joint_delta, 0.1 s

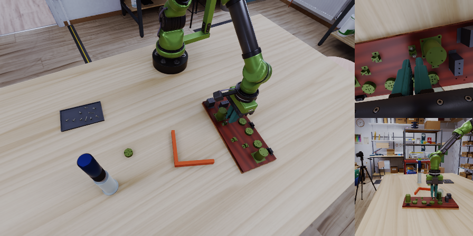R joints 8 31 12 104 -23 53 -85, 422 16 53, 0 0 -100, -98 18 0, 10. Camera 622 -380 588, -45 34 -83, 52 85 7

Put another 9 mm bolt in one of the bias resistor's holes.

R499494481483510524547501
